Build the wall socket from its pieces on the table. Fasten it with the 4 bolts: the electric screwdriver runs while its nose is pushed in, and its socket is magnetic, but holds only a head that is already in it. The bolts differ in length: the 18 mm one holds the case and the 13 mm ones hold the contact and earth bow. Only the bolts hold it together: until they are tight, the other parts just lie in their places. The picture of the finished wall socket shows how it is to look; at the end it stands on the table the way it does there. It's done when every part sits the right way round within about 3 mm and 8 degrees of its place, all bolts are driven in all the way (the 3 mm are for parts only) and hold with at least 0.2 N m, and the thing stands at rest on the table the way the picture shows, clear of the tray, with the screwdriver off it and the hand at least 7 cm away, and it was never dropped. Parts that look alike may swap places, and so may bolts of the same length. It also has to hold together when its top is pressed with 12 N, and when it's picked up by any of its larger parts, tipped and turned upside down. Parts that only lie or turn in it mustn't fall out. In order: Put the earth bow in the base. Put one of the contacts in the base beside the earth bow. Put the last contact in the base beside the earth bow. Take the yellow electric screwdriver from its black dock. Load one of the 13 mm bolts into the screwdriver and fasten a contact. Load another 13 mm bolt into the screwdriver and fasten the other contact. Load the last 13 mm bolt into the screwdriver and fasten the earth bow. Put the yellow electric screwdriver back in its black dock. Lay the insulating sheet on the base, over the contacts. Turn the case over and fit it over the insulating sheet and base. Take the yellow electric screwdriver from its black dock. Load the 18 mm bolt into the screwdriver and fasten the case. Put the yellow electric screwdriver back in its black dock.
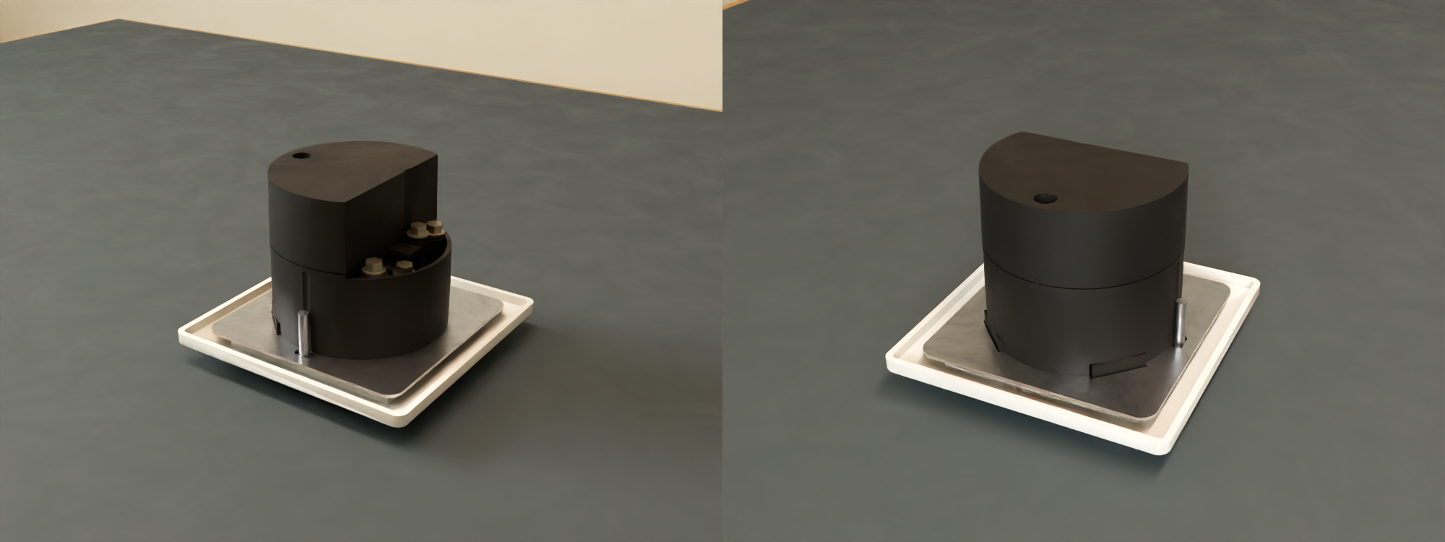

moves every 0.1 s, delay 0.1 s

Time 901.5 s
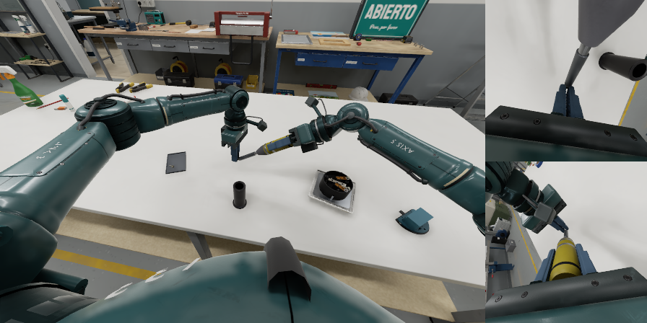C545 R521588352426563522558544569037e607564278 L494612361497599486464485408004e436549321

R501500500522482493500 L500502500
R501500500522483493500 L500501501
R500499500522483493500 L500500502
R500499500522482493500 L499499502
R500499500522482493500 L499498501
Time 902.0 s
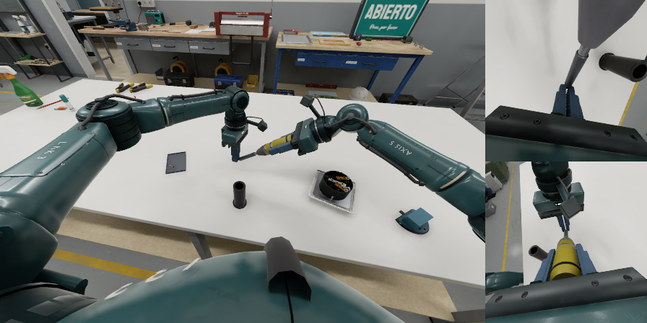C545 R521589351427564524534503594037e606566277 L494613361497599485465485408004e436549321

R501499499522482493500 L499498499
R501499499522482493500 L499499497
R501499500522482493500
R500499501522483492500 L500501499
R500499500522483492500 L501501501
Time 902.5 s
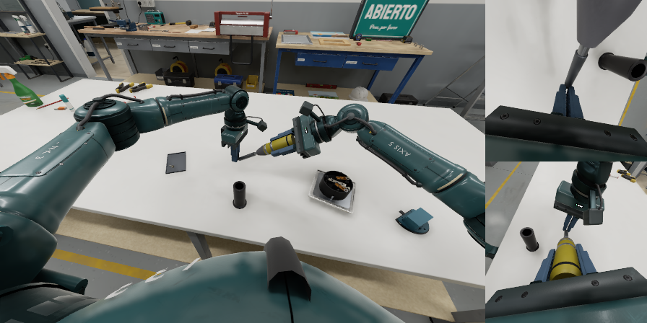C545 R521589351426562525499462592037e606567277 L494612361497599486465486408004e435549321

R501499500521484493500
R500499500514489496500 L501499500
L501498499
hold
L501498499
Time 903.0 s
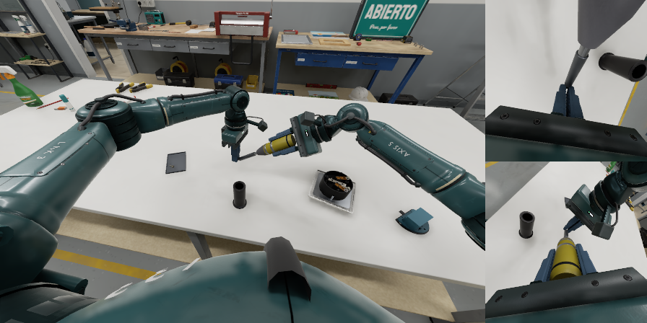C545 R521590351426562526479441578037e605568277 L494612361497599486465485408004e436549321

hold
R500500500
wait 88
L500500500500500500515
L500500500500500500507
L500500500
